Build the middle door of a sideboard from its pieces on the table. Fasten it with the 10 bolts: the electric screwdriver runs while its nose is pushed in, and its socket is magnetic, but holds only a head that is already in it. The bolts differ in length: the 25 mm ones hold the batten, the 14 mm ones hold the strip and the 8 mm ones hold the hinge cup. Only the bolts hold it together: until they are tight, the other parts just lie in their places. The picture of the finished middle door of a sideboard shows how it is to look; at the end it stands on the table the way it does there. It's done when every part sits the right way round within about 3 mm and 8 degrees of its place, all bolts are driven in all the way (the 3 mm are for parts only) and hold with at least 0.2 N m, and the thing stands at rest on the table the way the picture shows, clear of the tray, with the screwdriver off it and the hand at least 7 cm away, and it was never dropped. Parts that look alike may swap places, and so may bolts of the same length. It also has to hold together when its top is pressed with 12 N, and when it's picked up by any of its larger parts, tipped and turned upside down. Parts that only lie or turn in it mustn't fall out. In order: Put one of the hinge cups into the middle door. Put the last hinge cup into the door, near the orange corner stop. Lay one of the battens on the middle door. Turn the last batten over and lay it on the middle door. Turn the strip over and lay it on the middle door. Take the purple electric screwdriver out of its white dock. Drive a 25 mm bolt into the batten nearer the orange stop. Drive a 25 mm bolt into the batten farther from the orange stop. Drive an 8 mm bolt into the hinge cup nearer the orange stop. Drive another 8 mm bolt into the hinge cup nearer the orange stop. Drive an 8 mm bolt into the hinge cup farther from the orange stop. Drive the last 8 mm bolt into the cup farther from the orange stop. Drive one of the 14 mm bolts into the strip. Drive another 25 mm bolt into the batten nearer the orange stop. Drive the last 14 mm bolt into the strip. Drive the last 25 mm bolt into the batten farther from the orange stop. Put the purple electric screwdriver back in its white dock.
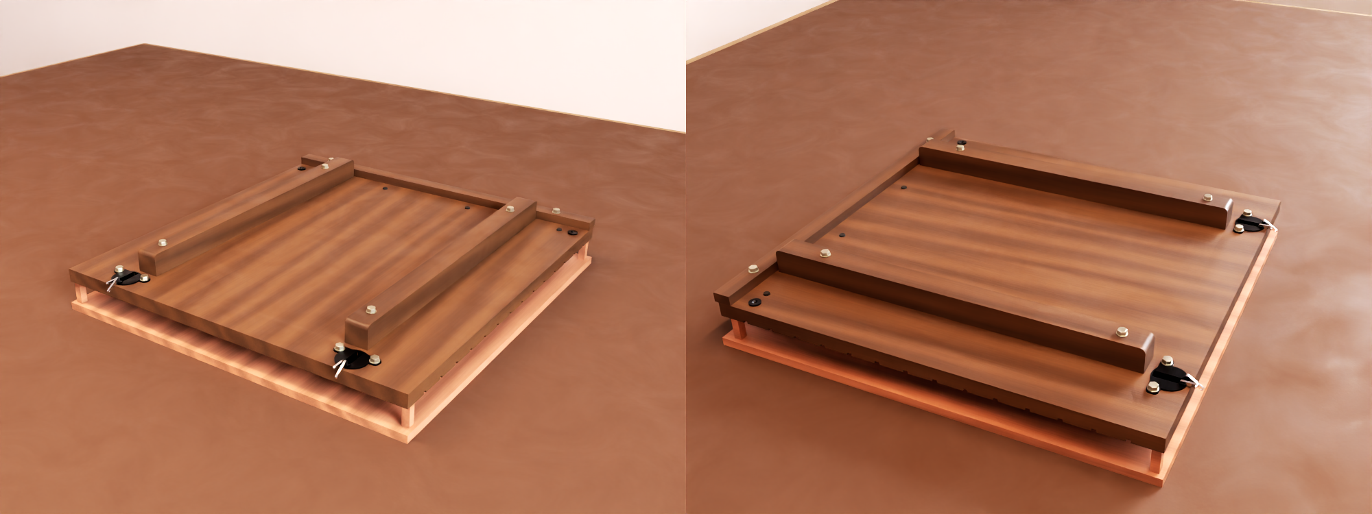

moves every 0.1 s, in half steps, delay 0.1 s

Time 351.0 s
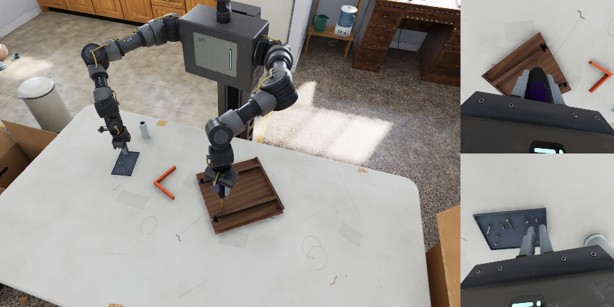C550 R368783497501600500497500600010e351682546 L490737408500600500411500546033e536647444

hold
R502498501500500500497
R500498500
hold
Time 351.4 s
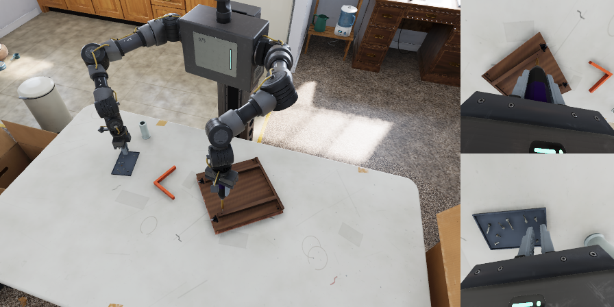C550 R369783497501600500497500600010e351682546 L490737408500600500411500546033e536647444

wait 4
R500500500500500500503
R500500500500500500503
R501500503500500500503
R501500503500500500503
R499498502500500500497 L500498500
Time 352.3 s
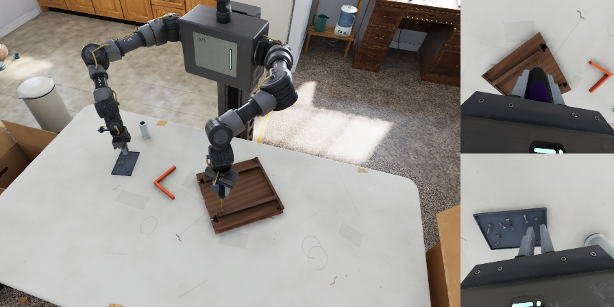C550 R369783497501600500497500600013e351682546 L490737408500600500411500546033e536647444

R500498500 L499498497
L498500495
L498502495
L498502495
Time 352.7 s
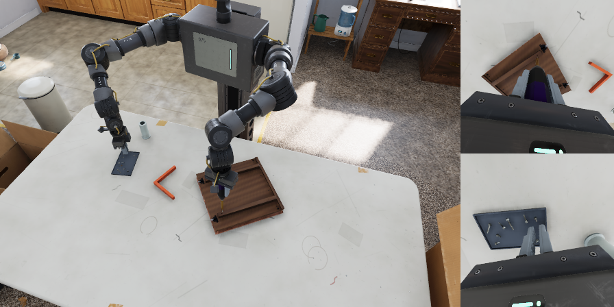C550 R369783497501600500497500600010e351682546 L489737407500600500411500546033e535647444

L498504495
R499500502500500500503 L499506497
R500500500500500500503 L500508500
R500500500500500500503 L502506501
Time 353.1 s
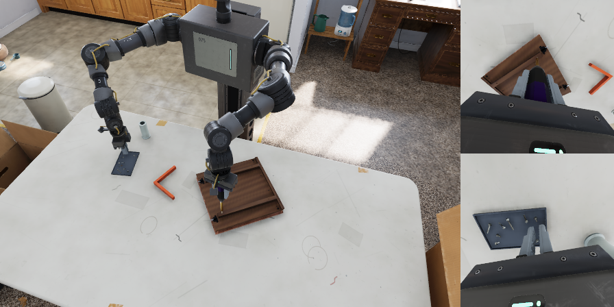C550 R369783497501600500497500600010e351682546 L489739406500600500411500546033e534648444

R502498501499500502497 L502506501
R501498503499500502497 L502508501
L499508502
R500500500 L499508502
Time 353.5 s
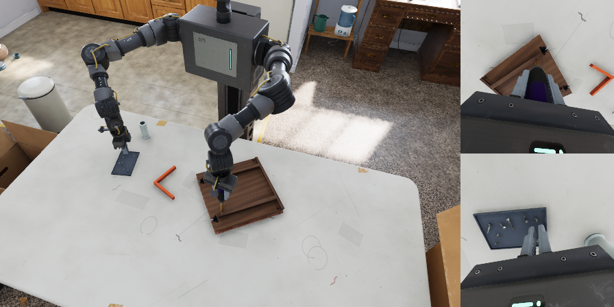C550 R369783497500600500497500600007e351682546 L489741406500600500411500546033e534650444

R500500500 L500508500
L500506500
L500506500
L499504502
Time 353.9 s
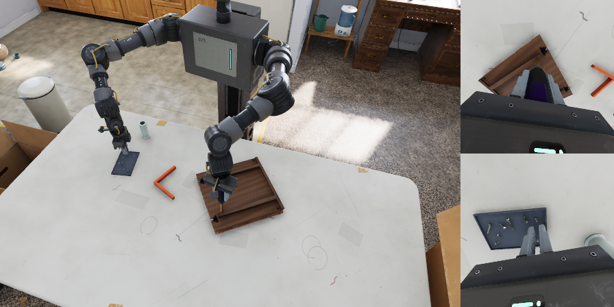C550 R369783497500600500497500600010e351682546 L489743406500600500411500546033e533651444

R500500500500500500503 L500496500
R500500500500500500503 L500496500
R500500500500500500503
R500498500500500500497
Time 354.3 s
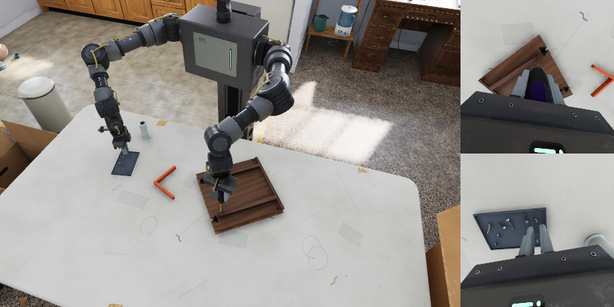C550 R369783497500600500497500600013e351682546 L489743406500600500411500546033e533651444

hold
hold
hold
hold
hold
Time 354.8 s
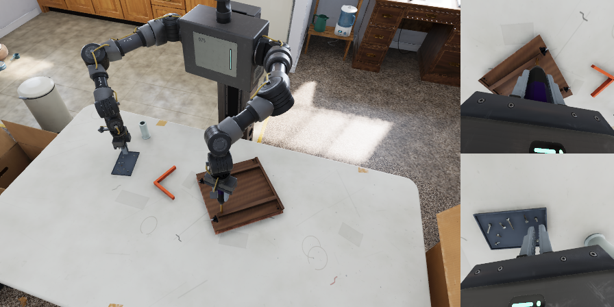C550 R369783497500600500497500600009e351682546 L489743406500600500411500546033e533651444

L501498503
L501502503
L502506501
L500510500
L500510500
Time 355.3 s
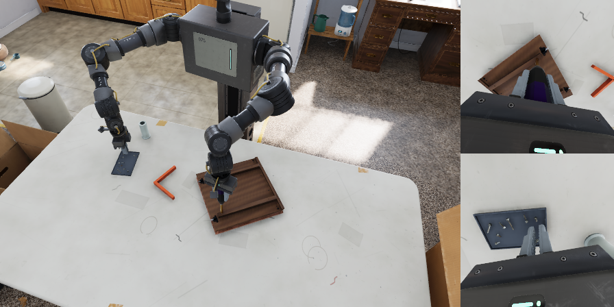C550 R369783497500600500497500600009e351682546 L489744406500600500411500546033e533651444

hold
hold
hold
hold
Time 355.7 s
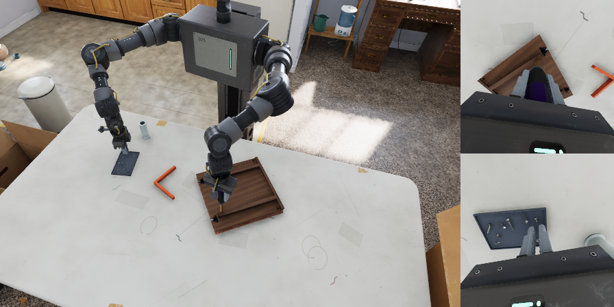C550 R369783497500600500497500600009e351682546 L489744406500600500411500546033e533652444

R500500500 Le503514497
L502510501
hold
hold
